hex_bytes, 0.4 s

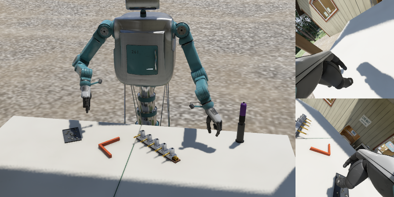R -369 937 1818, 1 98 -21, 1 -21 -98, 25, tips 15 19 124, 15 75 125, 6 44 74. L 336 1000 1638, -2 100 -3, -67 1 74, 18, tips 15 -24 124, 15 -70 126, 6 -44 74. Base. Camera 1841, -1 43 90, 100 2 0

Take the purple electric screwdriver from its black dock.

800800800800800800BD6800800800800800800800800800800800800800800800C3D80283680B8067B580D8048028367FE804800
